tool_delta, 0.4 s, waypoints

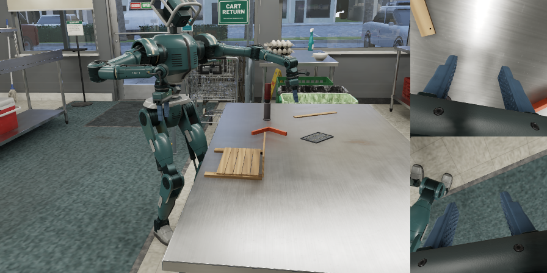R -202 458 1686, 0 100 1, -32 1 -95, 56. L 508 490 2113, 18 98 -2, -12 0 -99, 56. Base. Camera 631, -1 32 95, 100 2 0

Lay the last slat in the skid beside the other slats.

R500500500 L505415519508506461500
